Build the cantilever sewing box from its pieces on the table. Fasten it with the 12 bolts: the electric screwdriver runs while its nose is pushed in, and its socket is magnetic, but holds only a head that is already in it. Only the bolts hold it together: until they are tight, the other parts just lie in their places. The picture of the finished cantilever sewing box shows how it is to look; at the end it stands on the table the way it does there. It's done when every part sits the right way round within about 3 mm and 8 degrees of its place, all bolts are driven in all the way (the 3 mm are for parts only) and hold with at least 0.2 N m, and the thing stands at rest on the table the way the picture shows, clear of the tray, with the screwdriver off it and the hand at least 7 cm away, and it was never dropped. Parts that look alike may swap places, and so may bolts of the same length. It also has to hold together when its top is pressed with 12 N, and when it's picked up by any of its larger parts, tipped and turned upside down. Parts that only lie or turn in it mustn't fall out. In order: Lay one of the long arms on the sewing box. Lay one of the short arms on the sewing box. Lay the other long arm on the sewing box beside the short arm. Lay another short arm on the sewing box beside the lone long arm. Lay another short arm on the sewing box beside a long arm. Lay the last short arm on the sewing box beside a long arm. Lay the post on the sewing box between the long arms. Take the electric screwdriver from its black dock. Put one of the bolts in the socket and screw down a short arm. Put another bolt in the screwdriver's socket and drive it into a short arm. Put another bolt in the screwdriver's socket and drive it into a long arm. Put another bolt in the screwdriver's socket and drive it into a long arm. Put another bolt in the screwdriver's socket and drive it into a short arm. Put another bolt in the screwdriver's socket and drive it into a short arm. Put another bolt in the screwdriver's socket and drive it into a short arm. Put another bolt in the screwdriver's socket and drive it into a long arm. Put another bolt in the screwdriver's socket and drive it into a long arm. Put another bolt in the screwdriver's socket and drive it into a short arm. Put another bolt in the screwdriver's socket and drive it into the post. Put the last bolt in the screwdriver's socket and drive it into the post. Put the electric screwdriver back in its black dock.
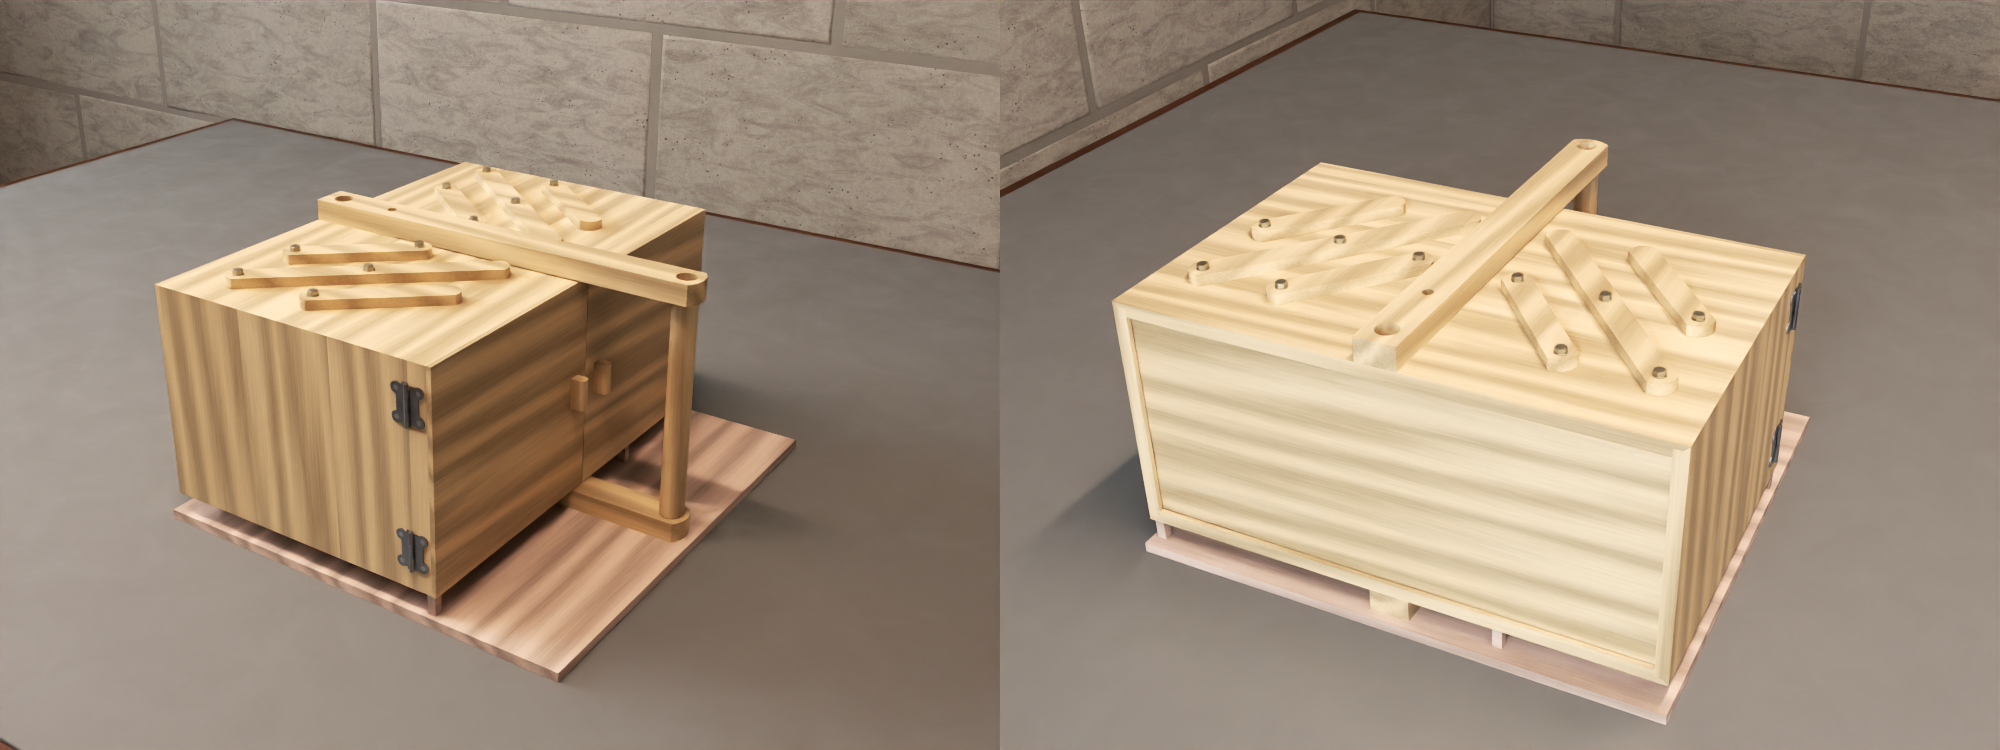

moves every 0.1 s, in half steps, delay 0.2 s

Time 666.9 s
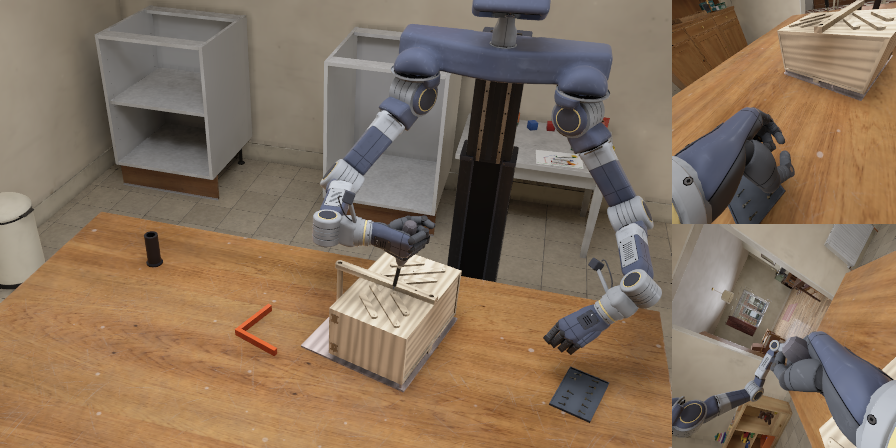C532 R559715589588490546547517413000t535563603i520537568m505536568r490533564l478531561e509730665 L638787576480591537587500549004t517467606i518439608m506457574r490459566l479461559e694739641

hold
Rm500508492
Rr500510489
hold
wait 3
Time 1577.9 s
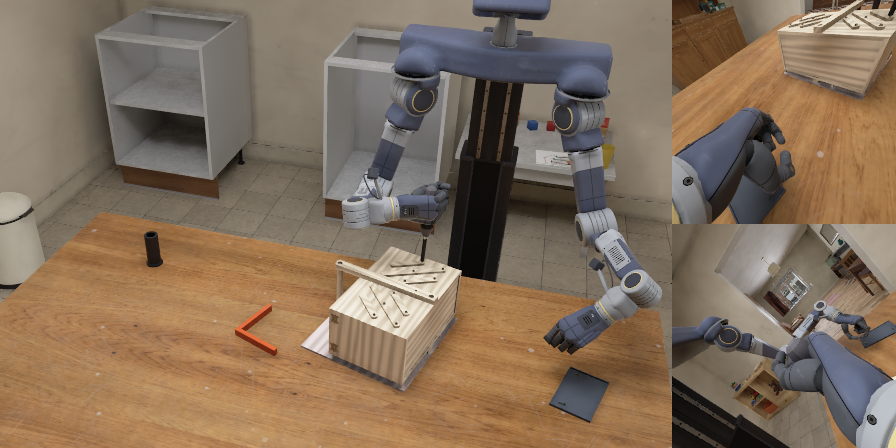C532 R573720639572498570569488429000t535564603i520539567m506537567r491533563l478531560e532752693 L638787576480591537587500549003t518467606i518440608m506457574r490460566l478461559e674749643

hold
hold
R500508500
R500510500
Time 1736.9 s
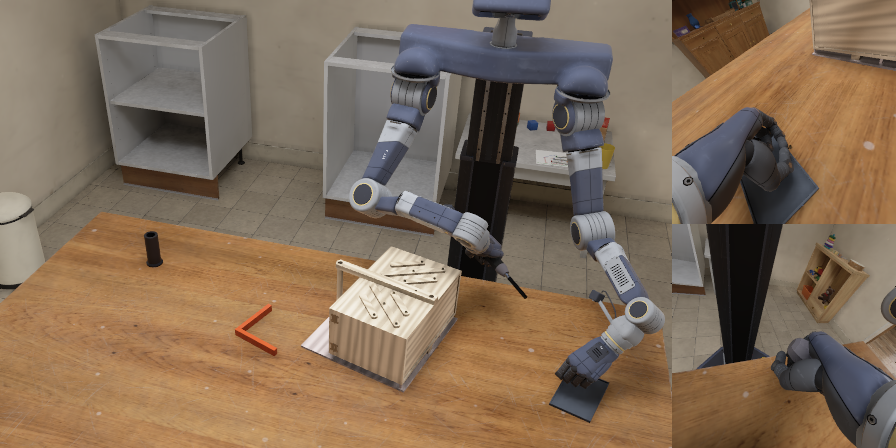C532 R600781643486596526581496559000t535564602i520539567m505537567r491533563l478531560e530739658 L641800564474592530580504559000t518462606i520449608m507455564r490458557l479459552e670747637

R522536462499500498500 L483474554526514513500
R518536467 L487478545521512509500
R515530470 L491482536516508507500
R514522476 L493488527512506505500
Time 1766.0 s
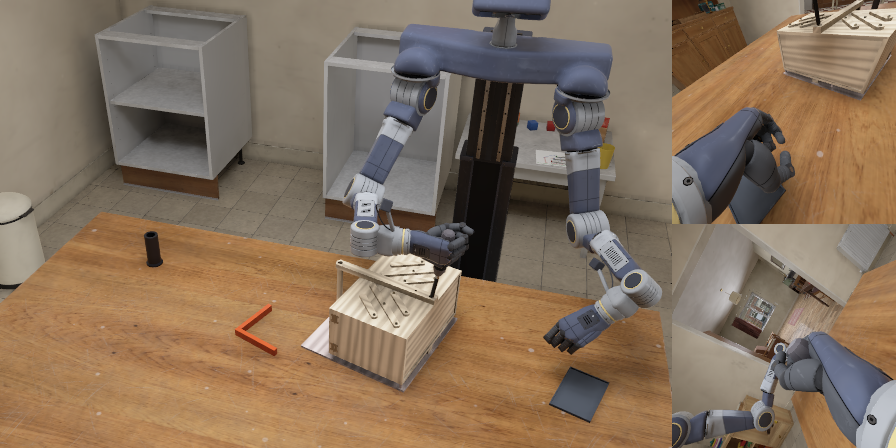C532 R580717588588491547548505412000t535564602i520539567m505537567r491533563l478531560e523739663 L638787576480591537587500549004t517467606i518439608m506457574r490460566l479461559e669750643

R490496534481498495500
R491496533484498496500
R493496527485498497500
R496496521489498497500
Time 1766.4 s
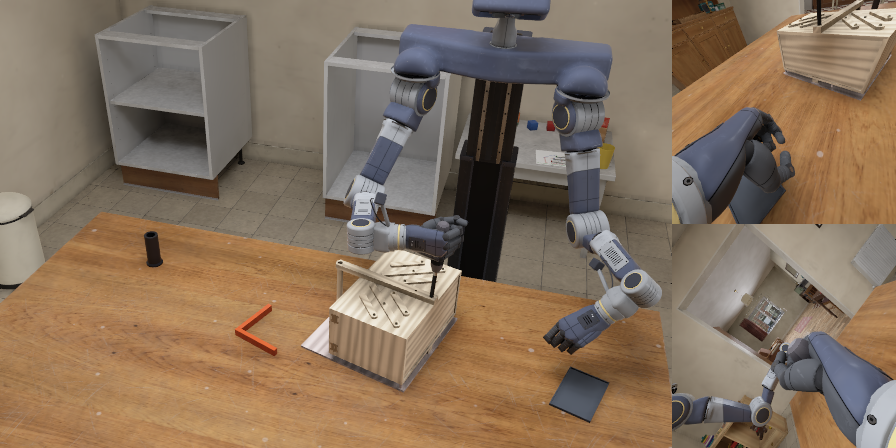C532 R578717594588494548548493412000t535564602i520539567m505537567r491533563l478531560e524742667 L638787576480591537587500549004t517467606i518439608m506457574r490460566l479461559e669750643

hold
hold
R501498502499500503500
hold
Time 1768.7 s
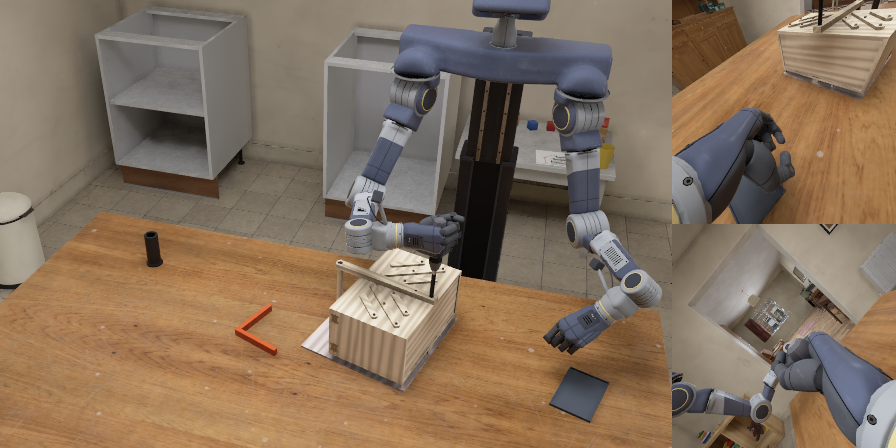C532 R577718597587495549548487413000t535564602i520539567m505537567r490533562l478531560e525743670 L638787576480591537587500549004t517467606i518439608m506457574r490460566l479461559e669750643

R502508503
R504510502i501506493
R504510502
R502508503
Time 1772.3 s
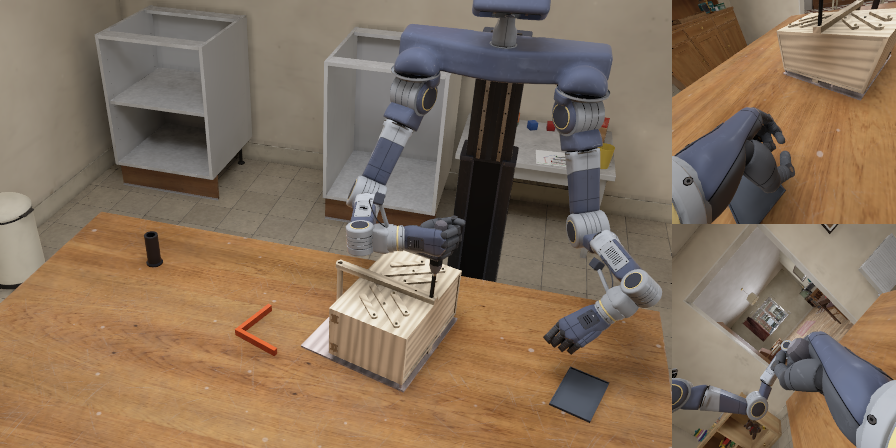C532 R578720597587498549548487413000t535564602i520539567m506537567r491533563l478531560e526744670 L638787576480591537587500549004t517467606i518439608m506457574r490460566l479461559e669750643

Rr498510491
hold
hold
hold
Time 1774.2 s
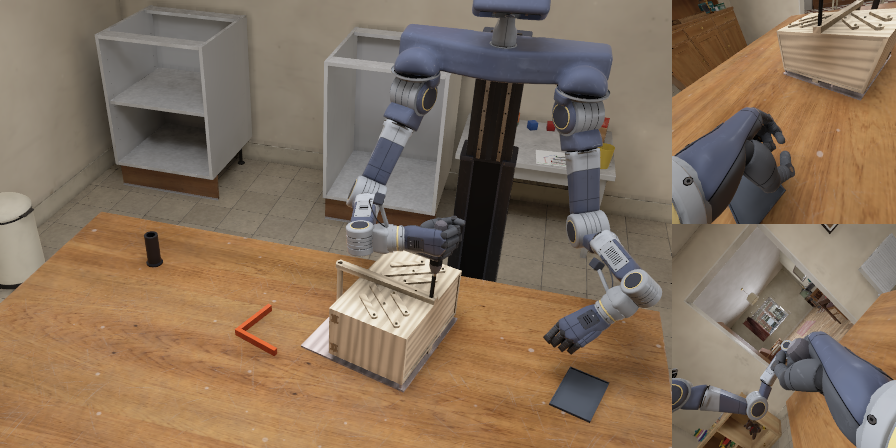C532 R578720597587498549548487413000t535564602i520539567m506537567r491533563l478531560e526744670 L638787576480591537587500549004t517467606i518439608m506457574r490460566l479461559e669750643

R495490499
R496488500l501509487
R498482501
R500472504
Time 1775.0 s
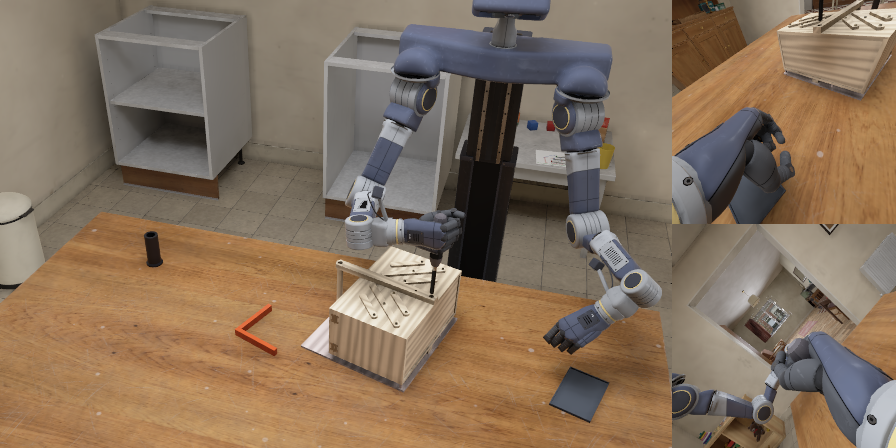C532 R577713597587495549548488413000t535564602i520539567m506537567r491533563l479531560e525743669 L638787576480591537587500549004t517467606i518439608m506457574r490460566l479461559e669750643

Rm499508493
hold
R501498502
hold
hold
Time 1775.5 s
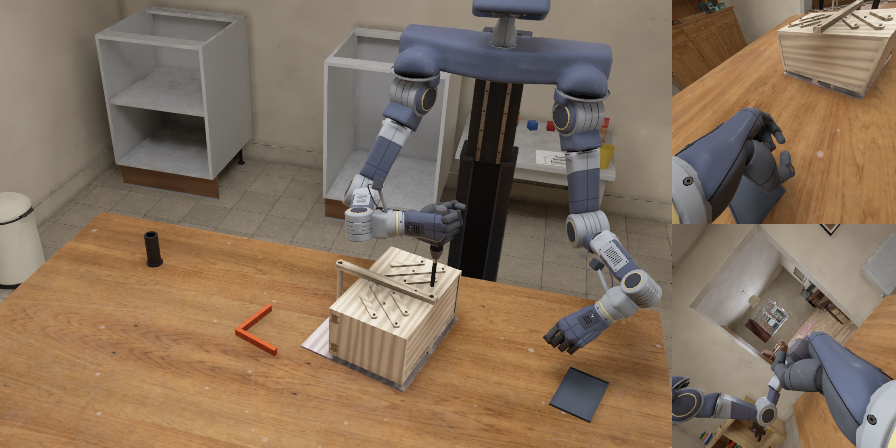C532 R577710597587495549548488413000t535564602i520539567m505537567r491533563l478531560e523742668 L638787576480591537587500549004t517467606i518439608m506457574r490460566l479461559e669750643

hold
hold
Rm500507493
Rl500508488
hold
hold
hold
hold
hold
Rm500507493
hold
hold
hold
hold
Rr499510490
hold
hold
hold
Rl500508487
hold
hold
hold
hold
Rm500507492
hold
hold
hold
hold
hold
hold
hold
Rm500507493
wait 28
Rr498510491
hold
hold
hold
hold
hold
hold
hold
Rr499510490
hold
hold
Rm499508493
hold
hold
hold
hold
hold
hold
Rm500507493
hold
hold
hold
hold
Rr499510490
Rm500507493
hold
hold
hold
hold
hold
Rl501509487
hold
hold
Rr499510491
Rl500508487
hold
hold
hold
hold
hold
hold
hold
hold
hold
Rr499510490l500508487
Rm500507492
hold
hold
hold
hold
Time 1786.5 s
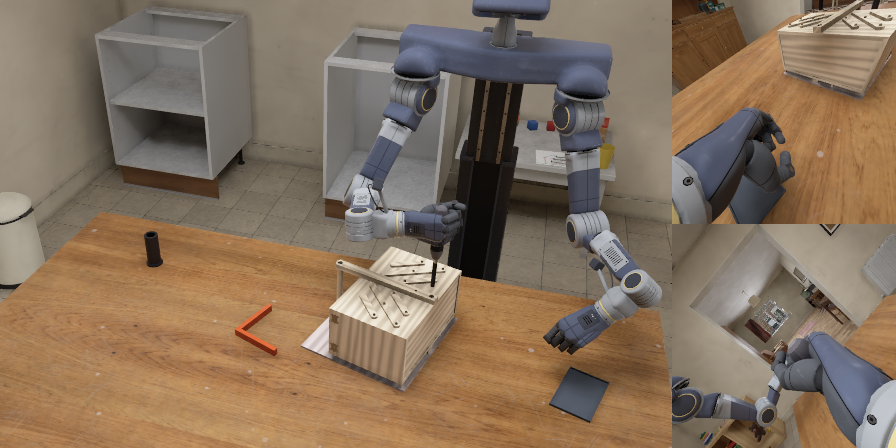C532 R577710597587495549548488413000t535564602i520539567m505537567r491533563l478531560e523742668 L638787576480591537587500549004t517467606i518439608m506457574r490460566l479461559e669750643

hold
hold
hold
hold
hold
hold
Rm500507493
Ri500506492
hold
hold
hold
hold
hold
hold
hold
hold
Ri501506493
hold
hold
Rr498510491
hold
hold
hold
hold
hold
hold
hold
Rr499510490
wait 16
Rm499508493
hold
hold
hold
Rr499510491
hold
hold
Rm500507493
hold
hold
hold
hold
hold
Rr499510490
Rm500507493
hold
hold
hold
hold
hold
hold
hold
hold
hold
Rl499508487
hold
hold
Rl500508487
hold
Rm500507492
hold
hold
hold
Rl501508487
hold
hold
hold
Ri500506493m500507493
hold
hold
hold
hold
hold
hold
hold
hold
hold
hold
Ri501506493
hold
hold
R494496506498502501500
R488492507498506501500
R474486511498512501500l500508487
R456482516501518502500
R439480522501524502500
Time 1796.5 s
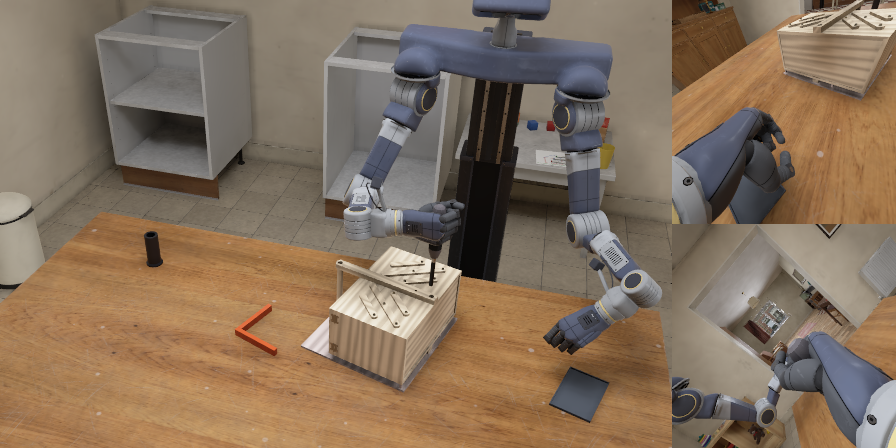C532 R575709597589495546545487412000t535564602i520539567m506537567r491533563l478531560e523743671 L638787576480591537587500549004t517467606i518439608m506457574r490460566l479461559e669750643

R426478527501530502500
R416480530501536502500
R410484532501536502500
R408488533501536502500e507512547
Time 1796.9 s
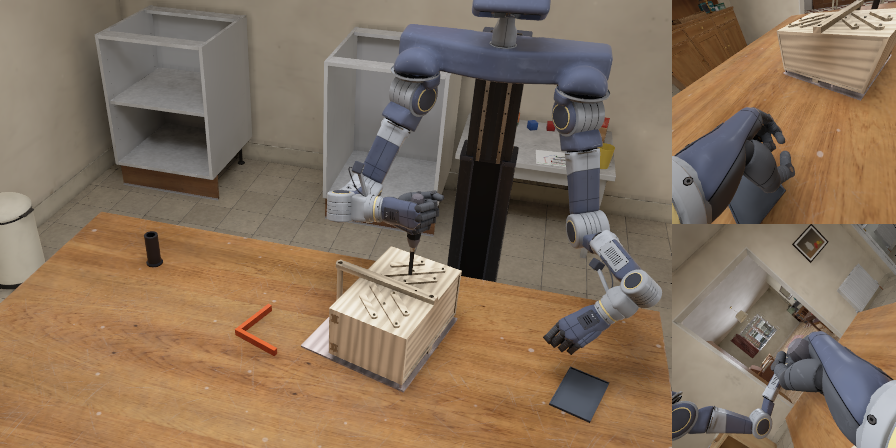C532 R563705601595495530529489405000t535564602i520539567m506537567r491533563l478531560e523746679 L638787576480591537587500549004t517467606i518439608m506457574r490460566l479461559e669750643

R408492533501536502500
R408494533500536500500
R408496533500536500500r498510491
R409498534501536502500
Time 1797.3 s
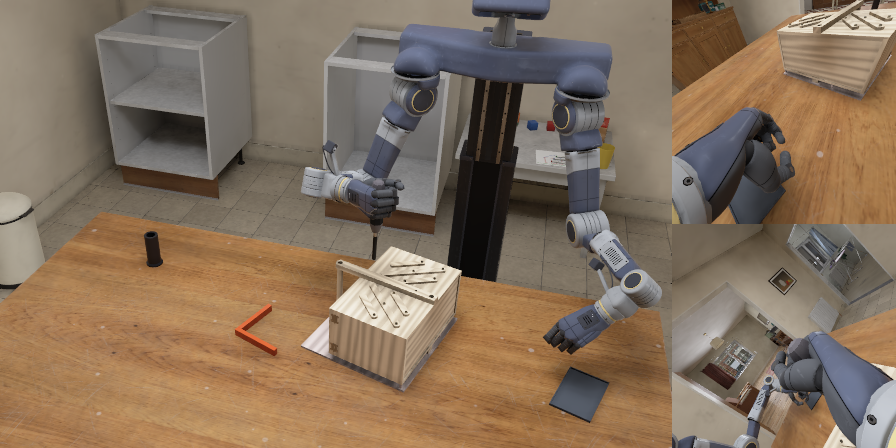C532 R542703606600495501500490400000t535564602i520539567m506537567r491533562l478531560e526749689 L638787576480591537587500549004t517467606i518439608m506457574r490460566l479461559e669750643

R409500534503536501500
R411502533502536499500e504504523
R412502532500536500500
R412502532501536502500
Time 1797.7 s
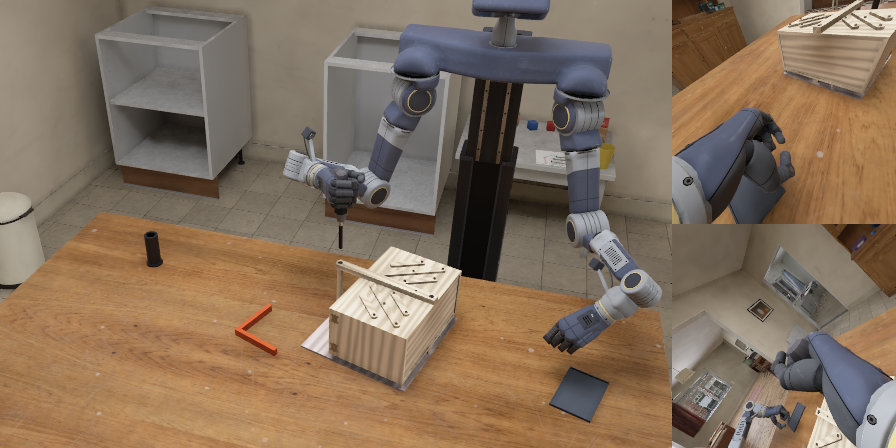C532 R521703612596495472472492404000t535564602i520539567m506537567r490533563l478531560e529751695 L638787576480591537587500549004t517467606i518439608m506457574r490460566l479461559e669750643

R411504533502538499500r499510491
R412508532502538499500
R414508531502536499500m499508493
R416508530502536499500
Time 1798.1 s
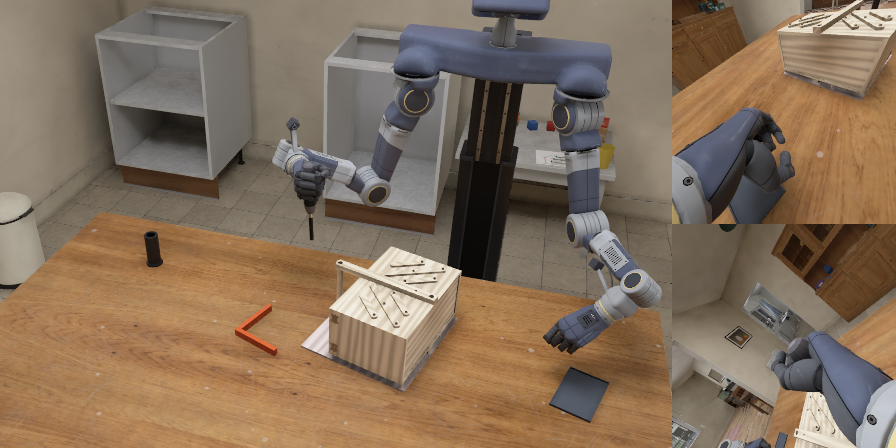C532 R500704618584494446445493416000t535564602i520539567m506537567r490533563l478531560e531752699 L638787576480591537587500549004t517467606i518439608m506457574r490460566l479461559e669750643

R416510530502538499500
R416512530502538499500
R418514529502538499500e501500509
R418518529502538499500
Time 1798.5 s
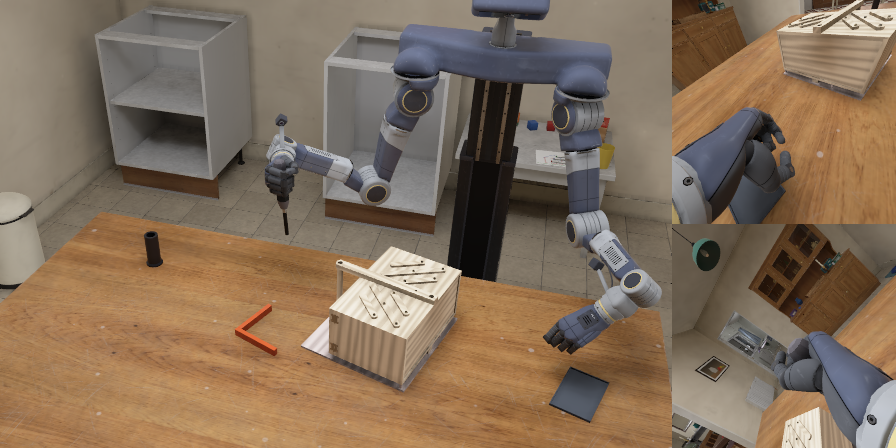C532 R477707625562493422422495438000t535564602i520539567m505538567r490533563l478531560e532752700 L638787576480591537587500549004t517467606i518439608m506457574r490460566l479461559e669750643

R419522528499538498500
R420526526499538498500
R424532524501538497500m500507493
R431538521501538497500
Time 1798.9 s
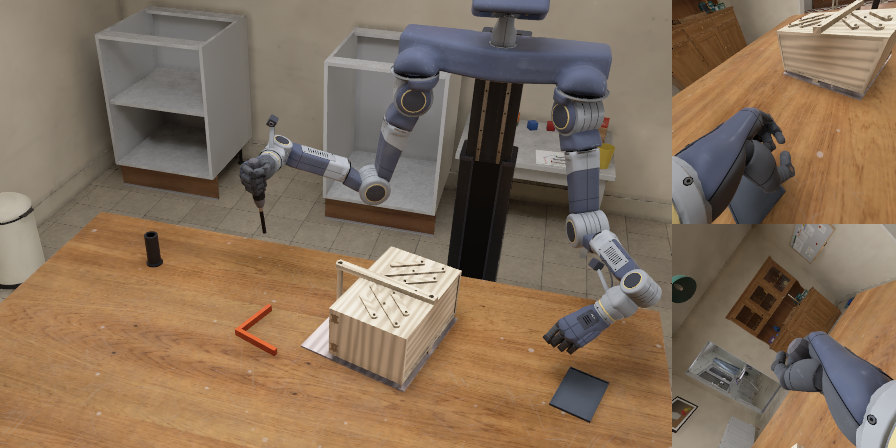C532 R459711630540492409408496460000t535564602i520539566m505538567r490533563l478531560e532752701 L638787576480591537587500549004t517467606i518439608m506457574r490460566l479461559e669750643

R440546521501536497500
R454544517501530497500
R468540512502524499500
R479528508500518500500
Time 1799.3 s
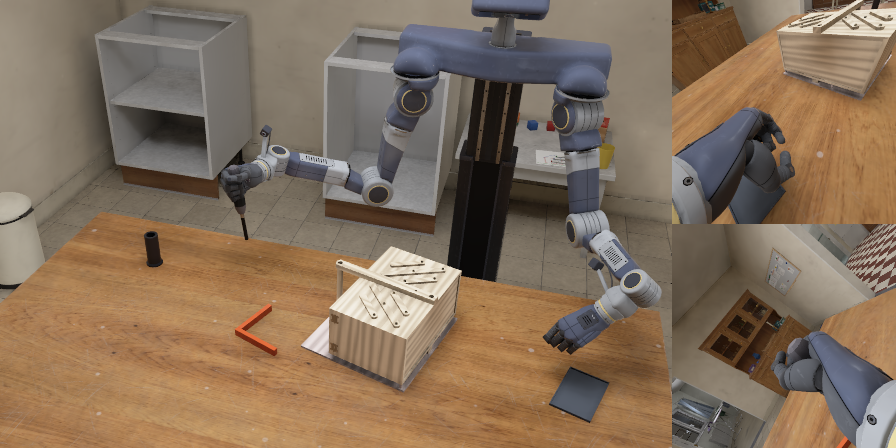C532 R442720634513491401401498487000t535564602i520539566m505538567r490533563l478531560e534753700 L638787576480591537587500549004t517467606i518439608m506457574r490460566l479461559e669750643

R490516503500512500500
R498508501r499510490
R501500502502502499500
Rm501507493
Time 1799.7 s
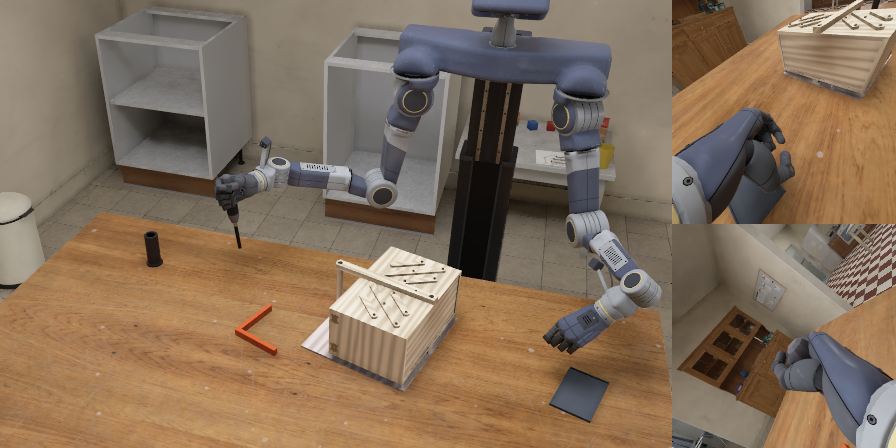C532 R435728636499491400400499501000t535564602i520539566m505538567r490533563l478531560e537754699 L638787576480591537587500549004t517467606i518439608m506457574r490460566l479461559e669750643

hold
hold
hold
R503498501502500499500
B500498500
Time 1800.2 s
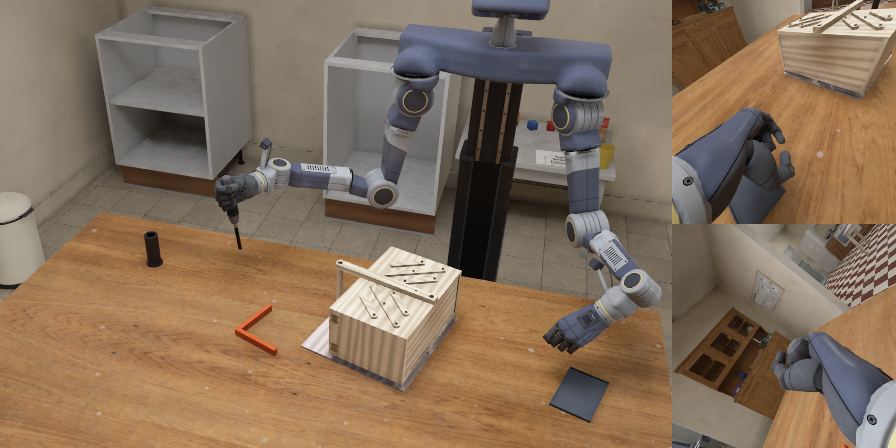C532 R435728636498491400400500502000t535564602i520539566m506538567r491533562l478531560e537754699 L638787576480591537587500549004t517467606i518439608m506457574r490460566l479461559e669750643

Rm499507493 B500490500
B500477500
B499464500
Rr499510491 B499454500
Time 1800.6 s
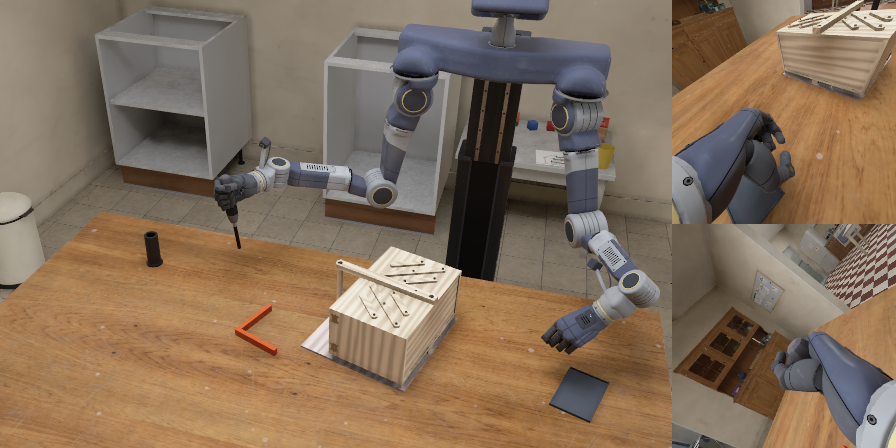C532 R432727637498491400400499502000t535564602i520539566m505538567r491533562l478531560e533754700 L635787577479591537587500549004t517467606i518439608m506457574r490460566l479461559e664750644

R490502506502498499500 B499447500
R498498504 B499444500
B499444500
B499447500
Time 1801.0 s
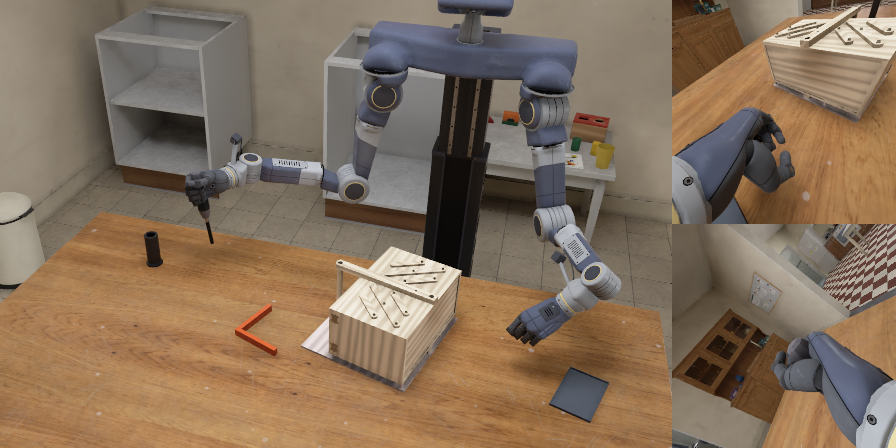C532 R409728644499491400400500501000t535564602i520539566m505538567r491533562l478531560e511754707 L611787584480591537587500548004t517467606i518439608m506457574r490460566l479461559e642750651

B499454501
B500464501
B500476500
B500489499
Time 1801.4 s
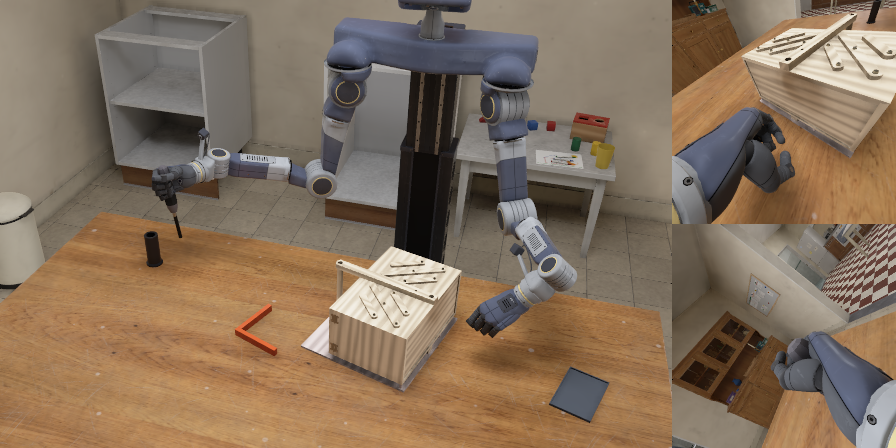C532 R388728650499491400400500501000t535564602i520539566m505538567r491533562l478531560e491754713 L591787590480591536587500549004t517467606i518439608m506457574r490460566l479461559e623750657

hold
hold
hold
Rm500507493
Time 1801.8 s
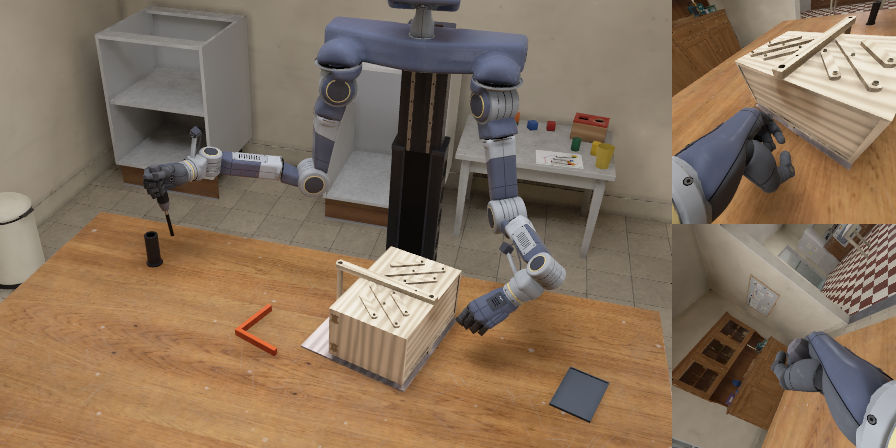C532 R387727650499492400400500501000t535564602i520539566m505538567r491533562l478531560e489754714 L590787590480591537587500549004t517467606i518439608m506457574r490460566l479461559e620750657

L495498503500500500500
L499498503
hold
hold
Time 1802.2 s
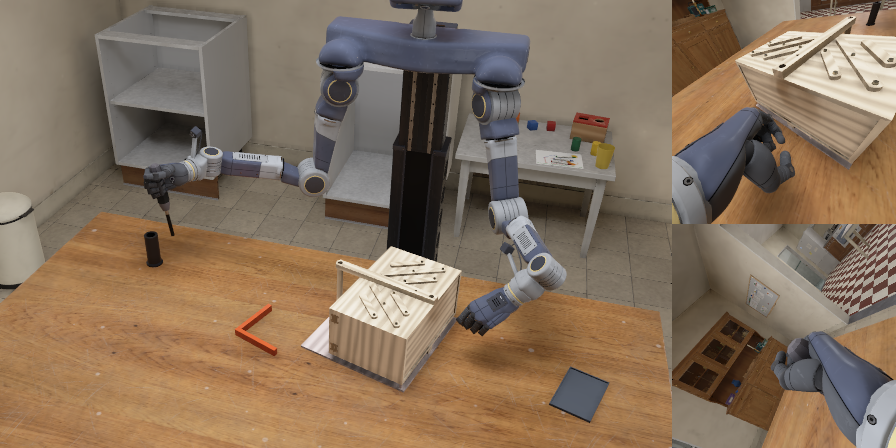C532 R386728651499491400400500501000t535564602i520539566m505538567r491533562l478531560e488754714 L589787591480591537587500549004t517467606i518439608m506457574r490460566l479461559e620750657

hold
hold
hold
hold
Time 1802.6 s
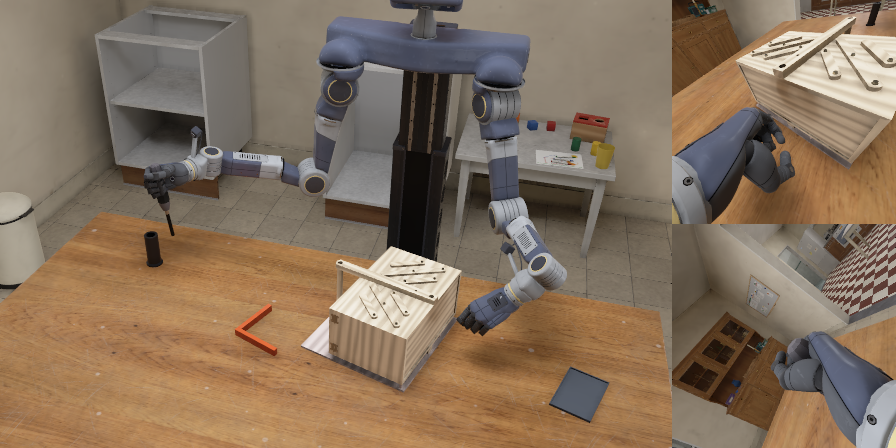C532 R387728651499491400400500501000t535564602i520539566m505538567r491533562l478531560e488754714 L589787591480591537587500549004t517467606i518439608m506457574r490460566l479461559e620750658

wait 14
Rm500507492
hold
hold
hold
hold
hold
R499494505501502502500
R492492509501504502500
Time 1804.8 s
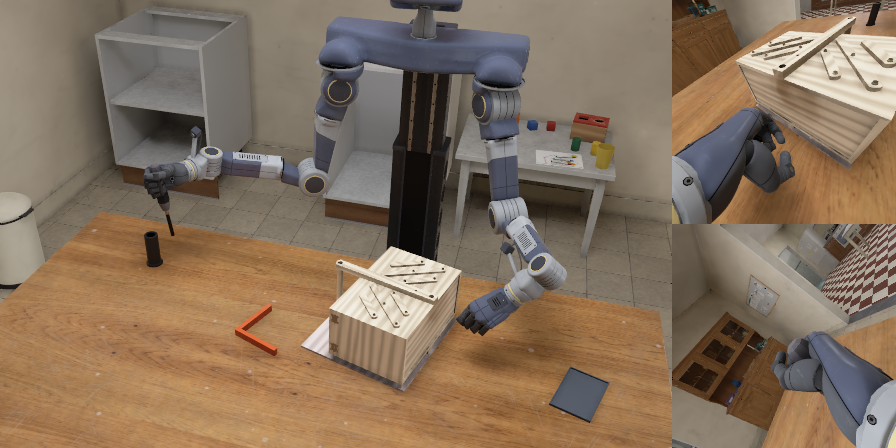C532 R387728651499491400400500501000t535564602i520539566m505537566r491533562l478531560e488754714 L589787591480591537587500549004t517467606i518439608m506457574r490460566l479461559e620750658

R483490515502508503500l500508488
R475488521503512505500m500507493
R467488526504514507500
R458490531503518510500
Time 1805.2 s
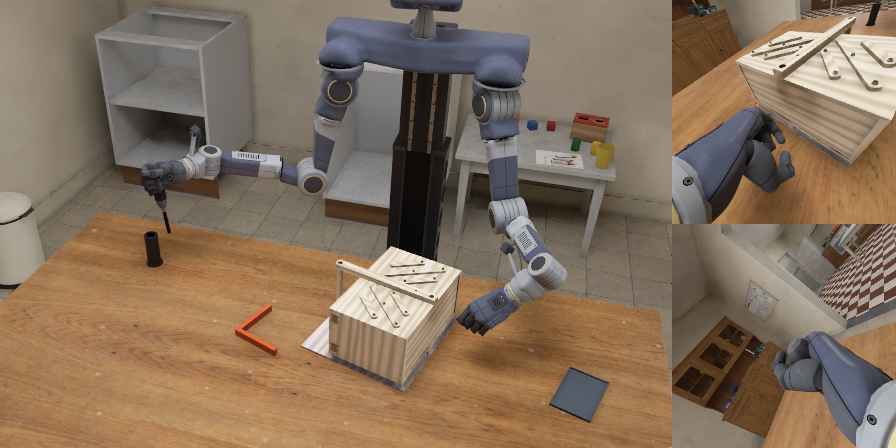C532 R383726654493492401400498507000t535564602i520539566m506537566r491533562l478531560e487753713 L589787591480591537587500549004t517467606i518439608m506457574r490460566l479461559e620750658

R461500532503520510500
R466510529505520509500
R474514522506518506500i500507493
R482514513505512504500
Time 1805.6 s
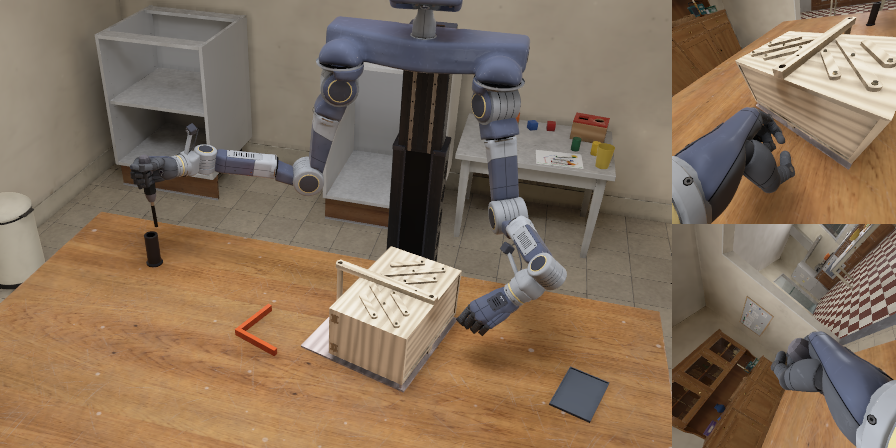C532 R373727660480493402403490521000t535564602i520539566m506537566r491533562l478531560e484753713 L589787591480591537587500549004t517467606i518439608m506457574r490460566l479461559e620750658

R491514508502508503500
R497508506501506502500
R502504503
R503498501
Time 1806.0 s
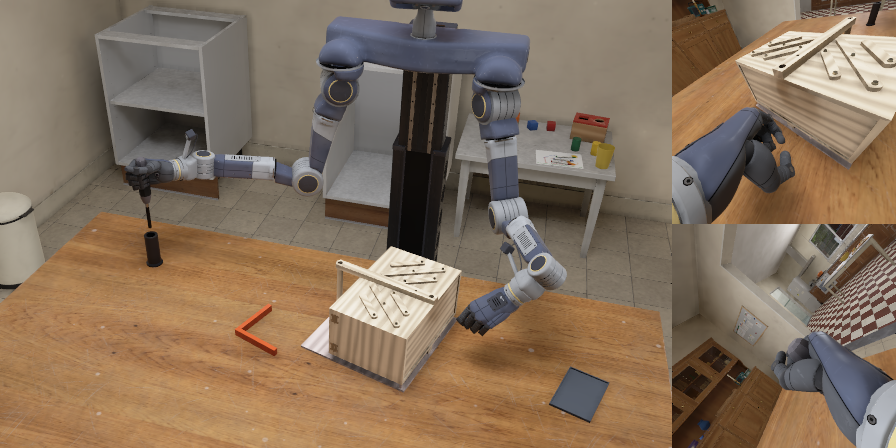C532 R369730662473494404405488528000t535564602i520539567m506537566r491533563l478531560e484752712 L589787591480591537587500549004t517467606i518439608m506457574r490460566l479461559e620750658

Ri501506493
hold
R503496501503500501500
hold
Rr498510490
hold
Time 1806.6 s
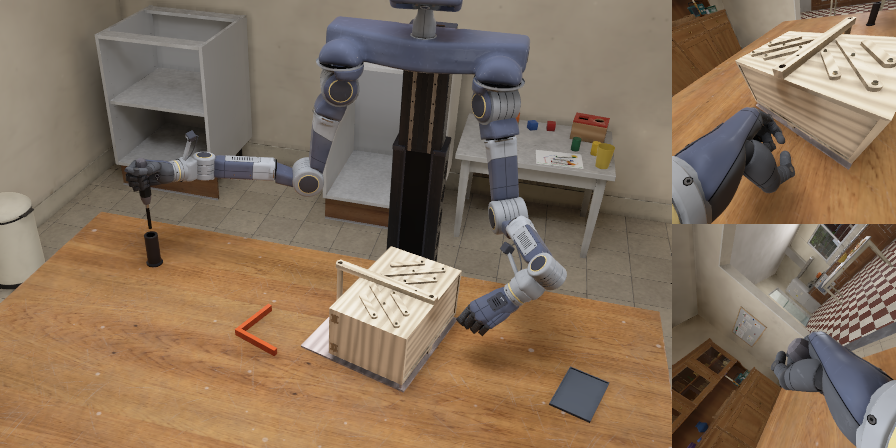C532 R369730662472495404405487528000t535564602i520539567m506537566r491533563l478531560e485753712 L589787591480591537587500549004t517467606i518439608m506457574r490460566l479461559e620750658

hold
hold
hold
hold
hold
hold
Rr499510491
hold
Rm500508493
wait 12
R501498502r499510490
R501502502
R501506502
R501512502
R501516502
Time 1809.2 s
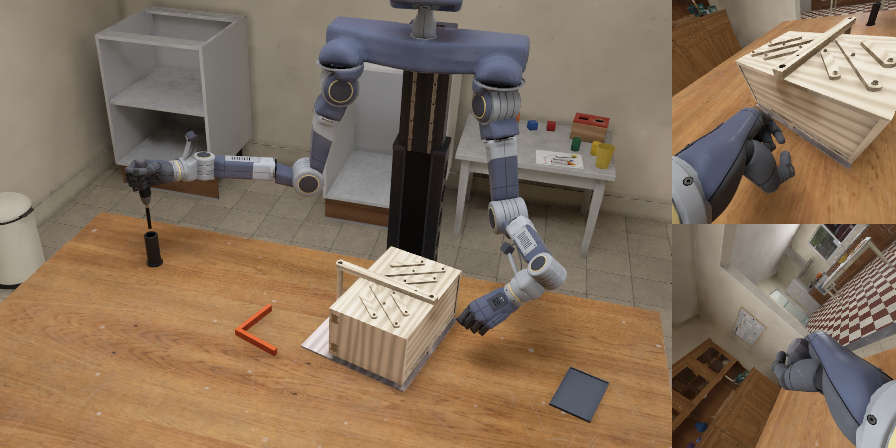C532 R369731662472495404405487528000t535564602i520539567m506538567r491533562l478531560e485753712 L589787591480591537587500549004t517467606i518439608m506457574r490460566l479461559e620750658

R501518502
R502516503500500500500
R502518503m499507493
R501520502
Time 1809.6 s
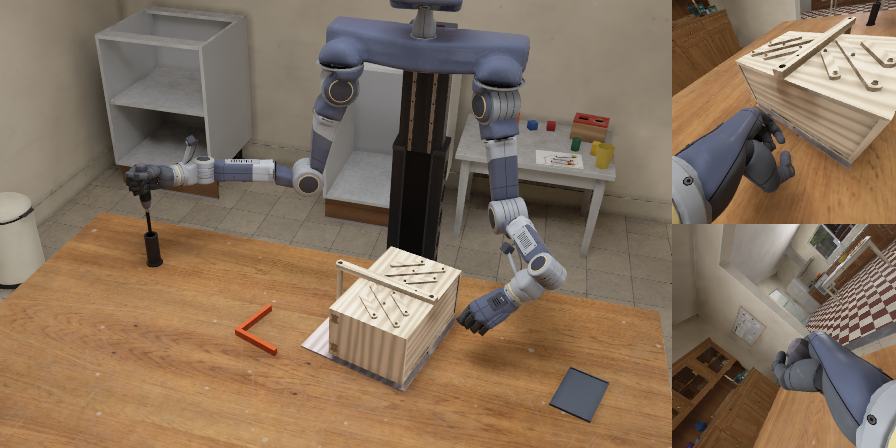C532 R369735662473494404405487528000t535564602i520539567m506538567r491533562l478531560e485753711 L589787591480591537587500549004t517467606i518439608m506457574r490460566l479461559e620750658

R501528502
R503534501
R503542501l501508487
R501546502i501506492
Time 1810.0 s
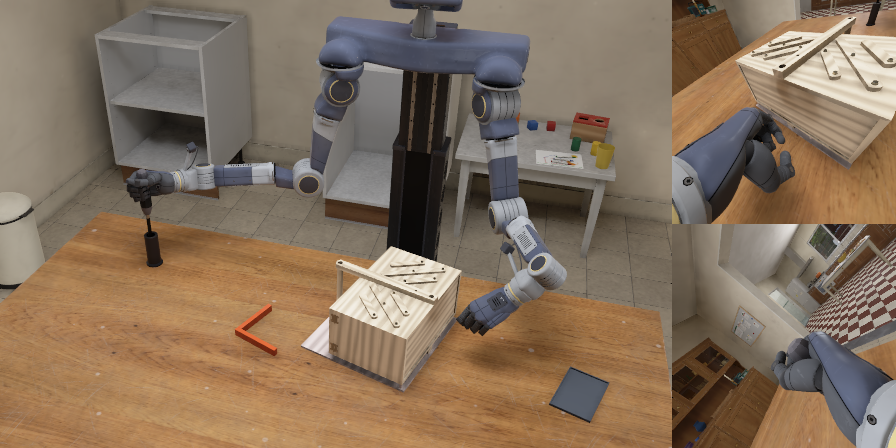C532 R369741662472494404405487528000t535564602i520539567m505538567r491533562l478531560e485753710 L589787591480591537587500549004t517467606i518439608m506457574r490460566l479461559e620750658

R501546502m500507493r499510491
R501542502
R503532501
R503522501
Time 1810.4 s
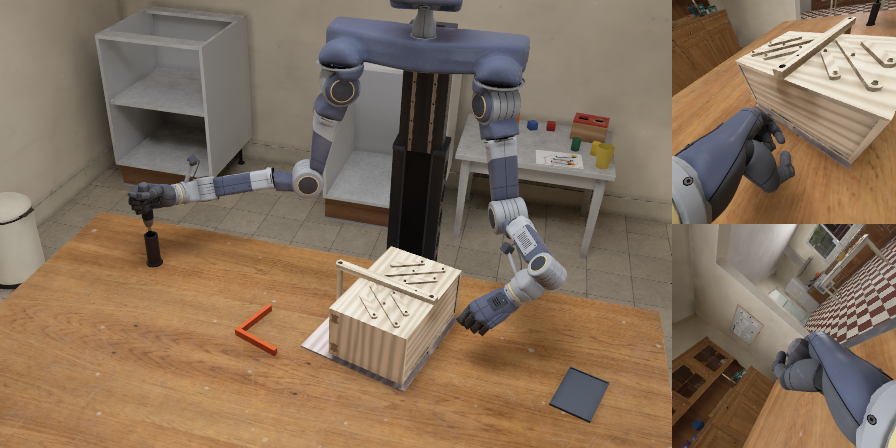C532 R369752663472494404405487528000t535564602i520539566m505538567r491533562l478531560e484752709 L589787591480591537587500549004t517467606i518439608m506457574r490460566l479461559e620750658

R503510501
hold
Rl500508488
hold
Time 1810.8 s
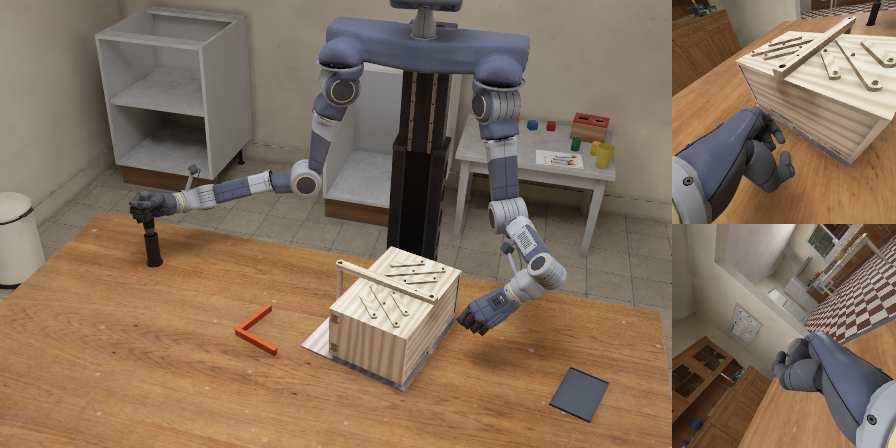C532 R369756662472494404405487528000t535564602i520539566m505538567r491533562l478531560e484752708 L589787591480591537587500549004t517467606i518439608m506457574r490460566l479461559e620750658

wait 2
Ri500506493m500507493
R502498503
R502500503
R501504502
R503506501
R503506501
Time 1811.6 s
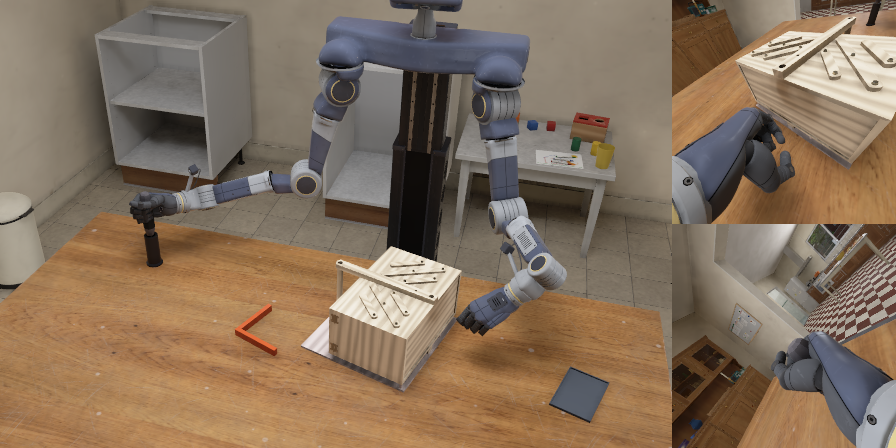C532 R369757663472494404405487528000t535564602i520539566m505538567r491533563l478531560e484752708 L589787591480591537587500549004t517467606i518439608m506457574r490460566l479461559e620750658

R503506501
R503504501i501506493
R501506502
R501506502
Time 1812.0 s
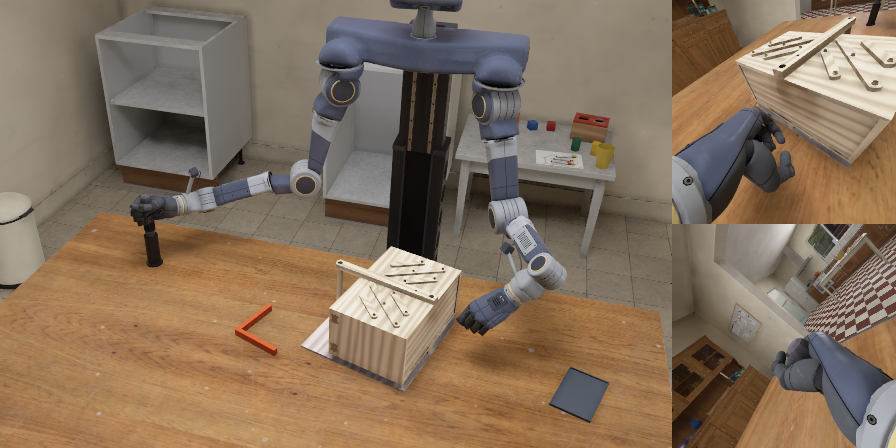C532 R369759662472494404405487528000t535564602i520539566m505538567r491533563l478531560e483752708 L589787591480591537587500549004t517467606i518439608m506457574r490460566l479461559e620750658

R501498502
Rm501507492
hold
hold
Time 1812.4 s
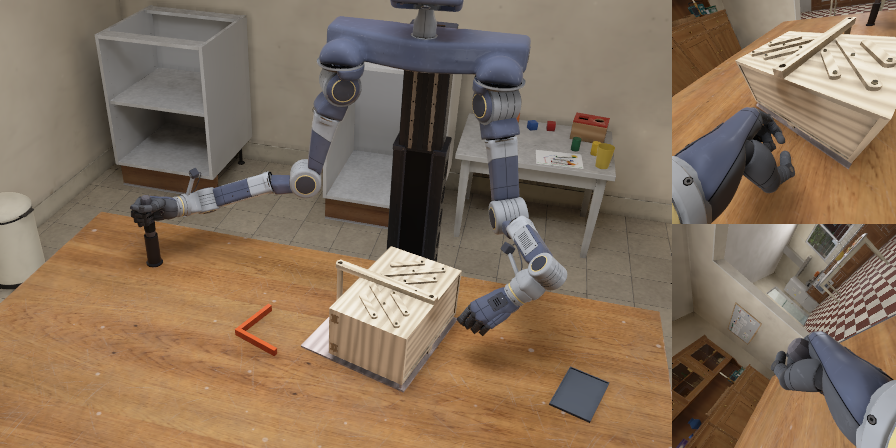C532 R369759662472495404405487528000t535564602i520539566m505538567r491533563l478531560e483752708 L589787591480591537587500549004t517467606i518439608m506457574r490460566l479461559e620750658

hold
Rm500507493
Rm499507493
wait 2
Ri500502498m500502498r500501499l500504496
Rt499499502i500500503m500502499
Rt499486513i500497523m500502512r500500503l500503496
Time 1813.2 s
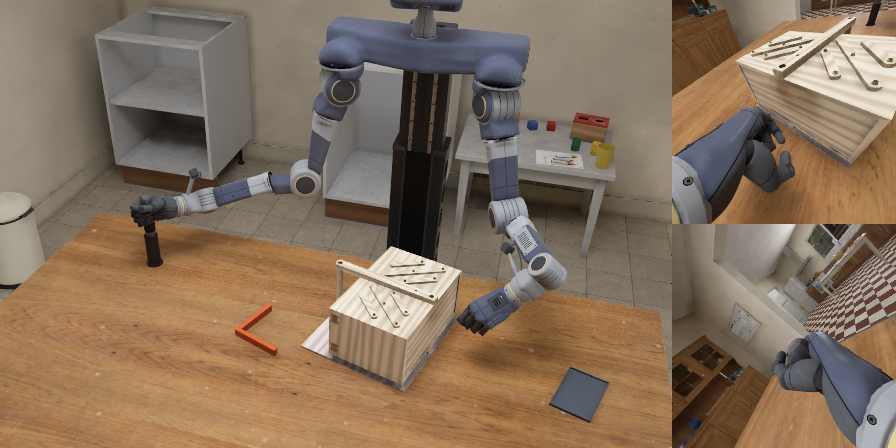C532 R369759662472494404405487528000t535564602i520539566m505537567r491533563l478531560e483752708 L589787591480591537587500549004t517467606i518439608m506457574r490460566l479461559e620750658

Rt494462523i501517550m499516540r499504527l501501509
Rt486439519i503555555m499549554r497535554l498514535
Rt483444507i502568532m499558541r497568551l493547545
Ri500548504m500545516l493565529
